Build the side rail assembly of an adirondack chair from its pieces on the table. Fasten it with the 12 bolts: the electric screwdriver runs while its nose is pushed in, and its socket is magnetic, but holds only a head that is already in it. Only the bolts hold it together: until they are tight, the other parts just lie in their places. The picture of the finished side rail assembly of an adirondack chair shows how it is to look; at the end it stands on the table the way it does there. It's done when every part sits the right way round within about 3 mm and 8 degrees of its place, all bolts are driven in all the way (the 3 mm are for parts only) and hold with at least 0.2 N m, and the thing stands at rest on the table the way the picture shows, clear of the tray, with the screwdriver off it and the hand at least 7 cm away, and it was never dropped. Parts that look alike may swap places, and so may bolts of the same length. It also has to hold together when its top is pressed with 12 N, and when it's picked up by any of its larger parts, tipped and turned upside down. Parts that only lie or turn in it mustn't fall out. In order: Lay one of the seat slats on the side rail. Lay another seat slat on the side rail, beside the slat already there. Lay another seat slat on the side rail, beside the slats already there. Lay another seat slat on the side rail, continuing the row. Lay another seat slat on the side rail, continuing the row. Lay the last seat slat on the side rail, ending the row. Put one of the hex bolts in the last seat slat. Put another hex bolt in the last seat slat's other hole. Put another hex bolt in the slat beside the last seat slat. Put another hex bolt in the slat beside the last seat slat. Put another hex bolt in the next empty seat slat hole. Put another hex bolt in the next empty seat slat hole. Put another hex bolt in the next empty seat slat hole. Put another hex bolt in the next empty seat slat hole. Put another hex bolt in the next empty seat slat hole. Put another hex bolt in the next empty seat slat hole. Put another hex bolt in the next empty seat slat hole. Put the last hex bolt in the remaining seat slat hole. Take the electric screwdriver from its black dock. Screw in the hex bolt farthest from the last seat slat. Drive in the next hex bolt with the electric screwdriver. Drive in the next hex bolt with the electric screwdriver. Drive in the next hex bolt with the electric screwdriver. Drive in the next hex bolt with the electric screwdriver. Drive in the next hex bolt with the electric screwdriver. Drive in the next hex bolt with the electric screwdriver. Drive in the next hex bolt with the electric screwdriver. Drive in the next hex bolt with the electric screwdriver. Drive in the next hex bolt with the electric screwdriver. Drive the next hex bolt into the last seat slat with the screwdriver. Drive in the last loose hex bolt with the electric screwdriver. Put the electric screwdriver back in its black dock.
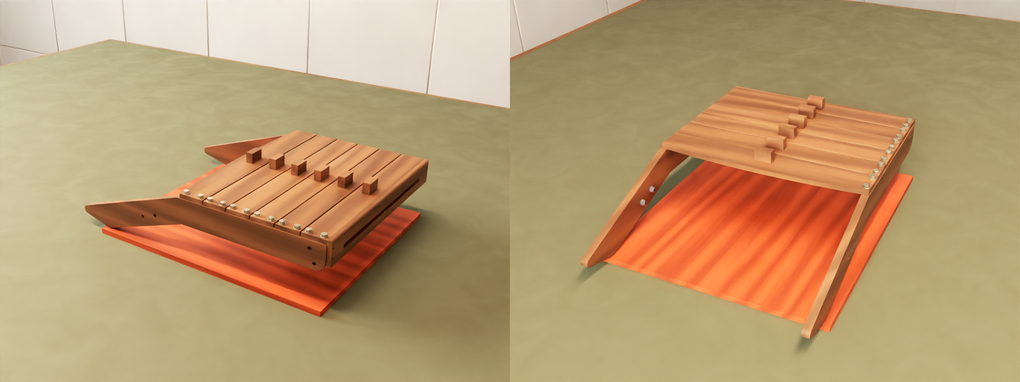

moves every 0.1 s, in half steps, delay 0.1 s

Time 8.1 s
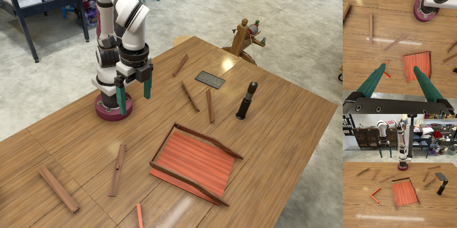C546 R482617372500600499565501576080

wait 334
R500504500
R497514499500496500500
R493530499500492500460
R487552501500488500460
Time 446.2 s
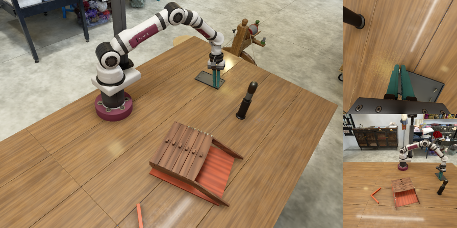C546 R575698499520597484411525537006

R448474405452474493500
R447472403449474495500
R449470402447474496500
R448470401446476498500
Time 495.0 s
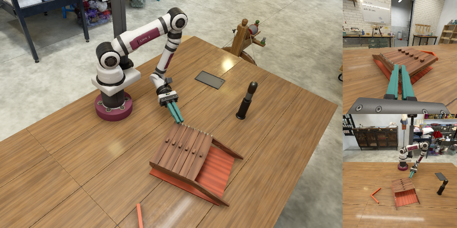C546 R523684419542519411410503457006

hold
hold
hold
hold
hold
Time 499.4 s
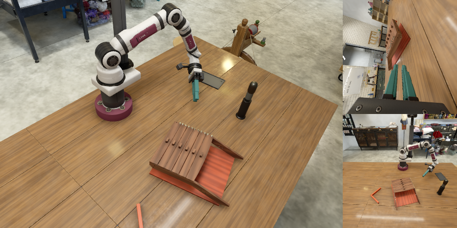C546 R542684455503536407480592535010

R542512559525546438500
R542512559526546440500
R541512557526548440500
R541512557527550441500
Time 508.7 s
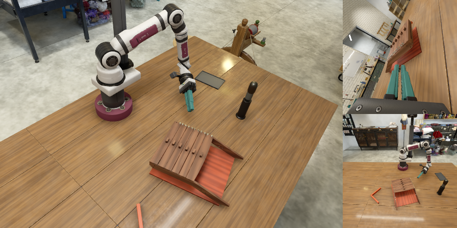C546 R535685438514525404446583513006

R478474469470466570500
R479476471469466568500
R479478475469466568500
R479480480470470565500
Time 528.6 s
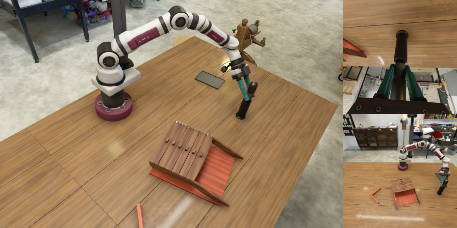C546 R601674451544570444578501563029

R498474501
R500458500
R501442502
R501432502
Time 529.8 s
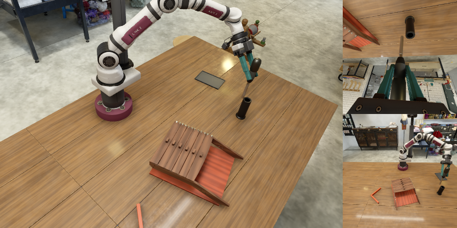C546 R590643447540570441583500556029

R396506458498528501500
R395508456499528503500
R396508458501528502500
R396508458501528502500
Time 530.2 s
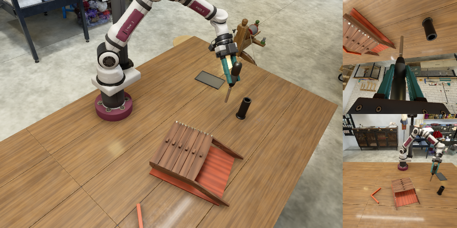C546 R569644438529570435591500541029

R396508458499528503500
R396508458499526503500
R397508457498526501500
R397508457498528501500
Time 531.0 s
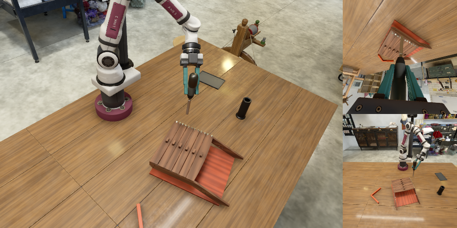C546 R526647421504570429600500506029

R470514487
R485510494
R495504498500502500500
hold
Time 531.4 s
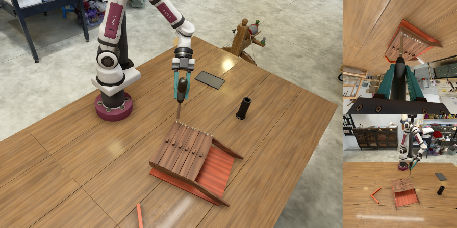C546 R518650418499570429600500499029

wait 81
R500500500
R500502500
R500506500
R500508500
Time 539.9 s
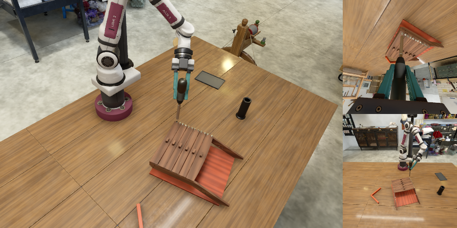C546 R518651418498570429600500498029

R499510498
R499510498
R500508500
R501508502
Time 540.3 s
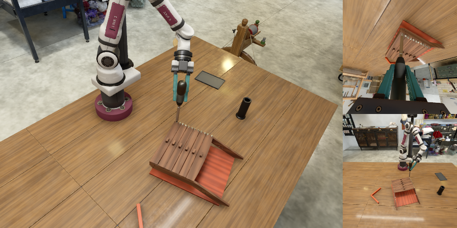C546 R518653418498570429600500498029

R500506500
R500504500
R498504501
R498502504
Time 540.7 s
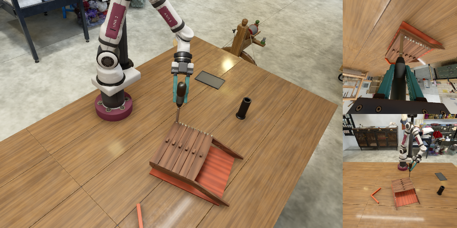C546 R518655418498570429600500498029

hold
R499502503
R500502500
R500502500501500502500
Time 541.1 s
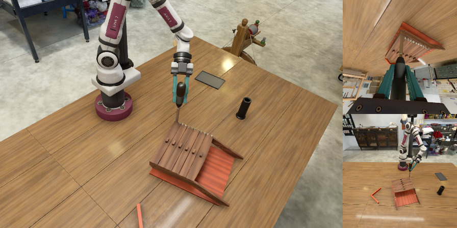C546 R518655418499570429600500498029

R500504500
hold
R500504500
hold
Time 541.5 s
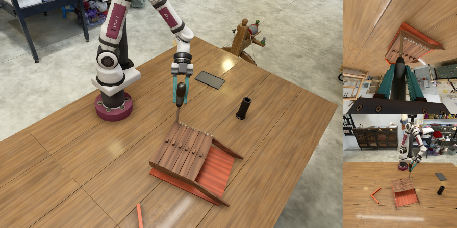C546 R518655418498570428600500498029

R498506501
hold
hold
R500506500
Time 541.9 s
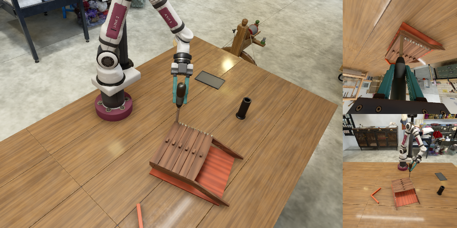C546 R518656418498570428600500498029

hold
hold
R497506499
hold
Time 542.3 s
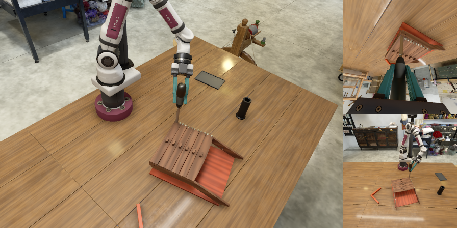C546 R518656418498570428600501498029

hold
hold
R500506500
hold
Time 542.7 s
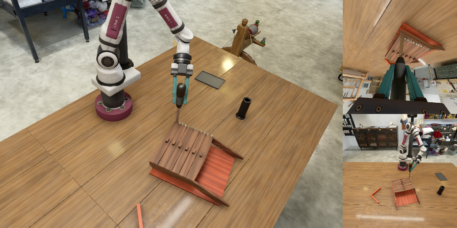C546 R518656418499570428600500498029

hold
hold
R498506501
hold
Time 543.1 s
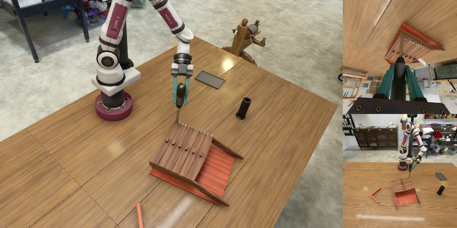C546 R518656418498570428600501498029

hold
hold
hold
R499506498
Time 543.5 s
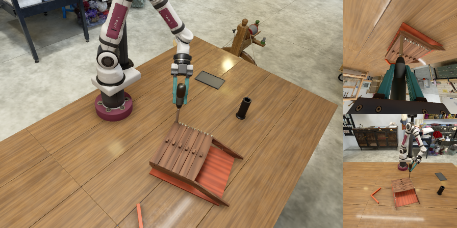C546 R518657418498570428600500498029

hold
hold
R498506501
hold
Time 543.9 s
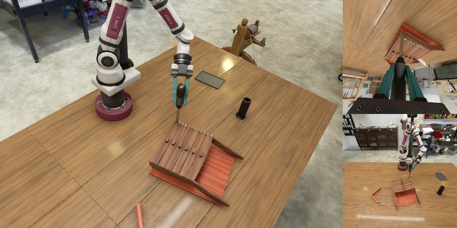C546 R518657418498570429600501498029

hold
hold
R499506498
hold
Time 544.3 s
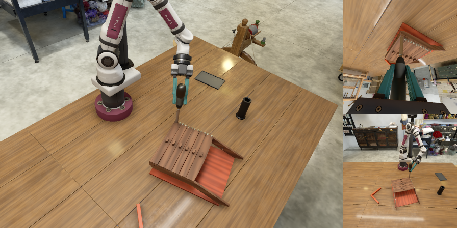C546 R518657418498570428600500498029

hold
hold
R498506501
hold
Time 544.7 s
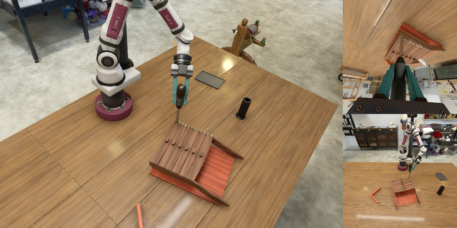C546 R518657418498570429600501498029

hold
hold
hold
hold
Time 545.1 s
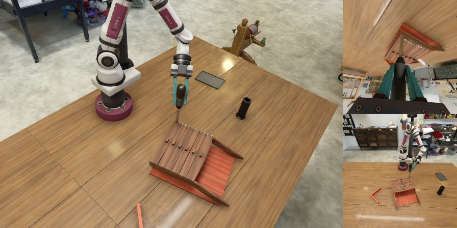C546 R518657418499570428600500499029

hold
hold
hold
hold
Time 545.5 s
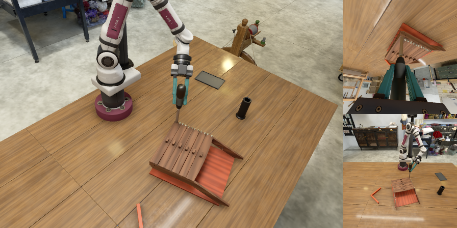C546 R518657418498570428600500498029

hold
hold
hold
hold
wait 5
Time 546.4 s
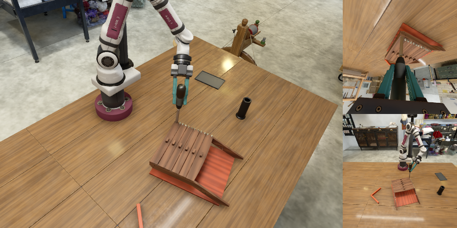C546 R518657418498570428600500498029

hold
hold
hold
hold
hold
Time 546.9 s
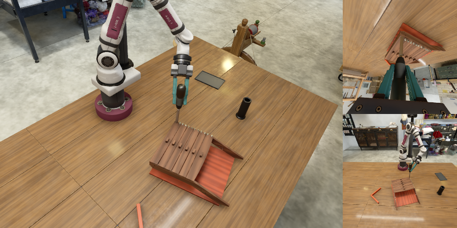C546 R518657418498570428600500498029

hold
hold
hold
hold
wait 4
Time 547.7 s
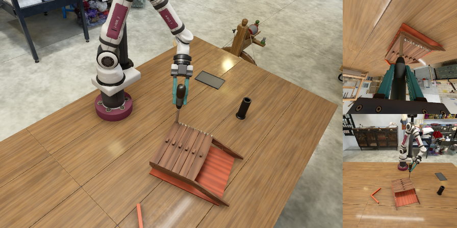C546 R518657418498570428600500498029

hold
hold
hold
hold
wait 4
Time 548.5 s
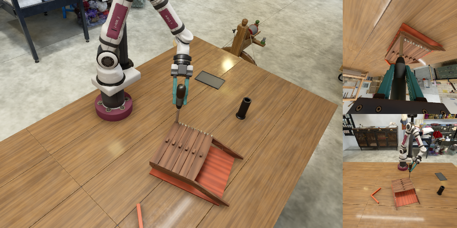C546 R518657418498570428600500498029

hold
hold
hold
hold
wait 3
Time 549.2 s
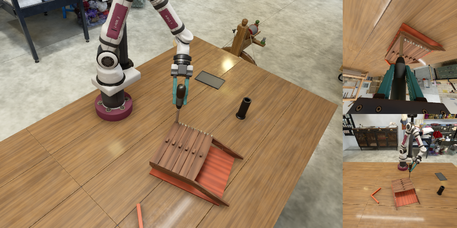C546 R518657418498570428600500498029

hold
hold
hold
hold
hold
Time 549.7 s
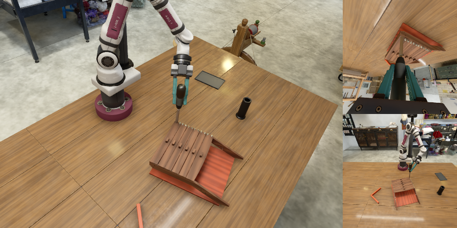C546 R518657418498570428600500498029

hold
hold
hold
R501500502
R500496504498500501500
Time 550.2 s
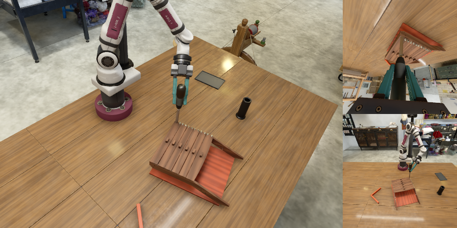C546 R518657418498570428600500498029

R500498509496500500500
R501498513494500501500
R502500515489500501500
R501500518487500501500
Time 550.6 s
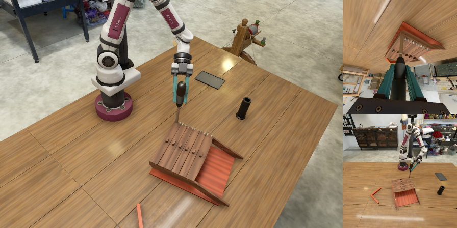C546 R518656420498565424600501498029

R500500521487500501500
R500500521487500501500
R500502521487500501500
R501502518485500502500
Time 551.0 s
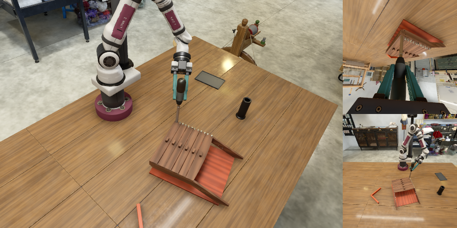C546 R518656424498555416600501498029

R501502518485500502500
R501504518484500500500
R500504516486500499500
R502504515487500501500
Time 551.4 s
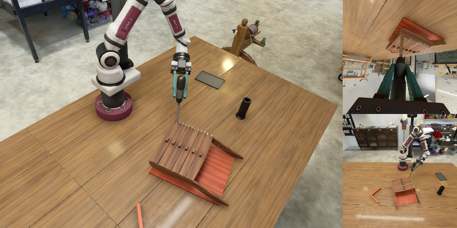C546 R518657428498543410600501498029

R500504512488500500500
R500502509491500500500
R500496504494500501500
R500492500
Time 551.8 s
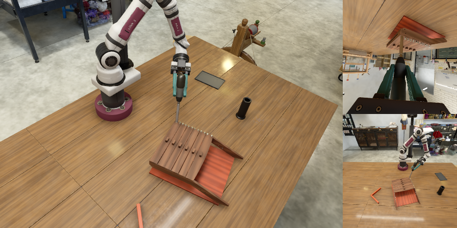C546 R518658431497535407600501498029

R499486494502500499500
R500482488506500499500
R505482484513500499500
R510484476521500500500
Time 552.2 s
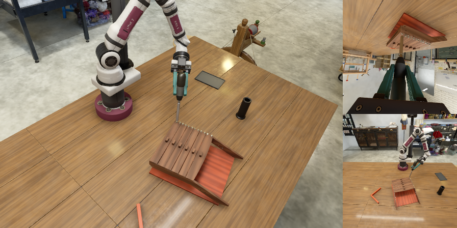C546 R518655429498537407600501498029

R513484463532500500500
R514482455538500502500
R513484463532500500500
R510488476520500498500
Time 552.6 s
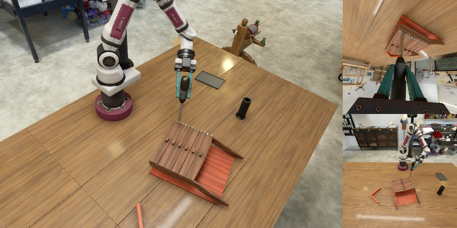C546 R521651421496560420600503497029

R505494488509498500500
hold
R500498500500500500500
hold
hold
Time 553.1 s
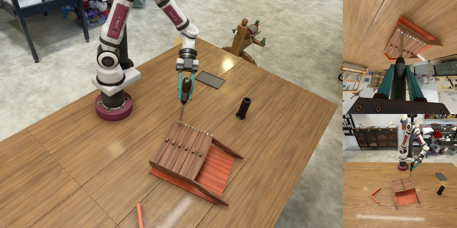C546 R522650418497565424600502498029

hold
hold
R500500500499500498500
hold
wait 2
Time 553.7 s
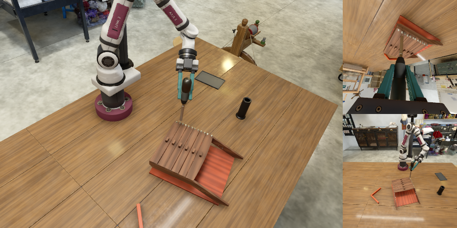C546 R522650418498565424600502498029

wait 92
R499502503
R499504503
R499506503
R499508503
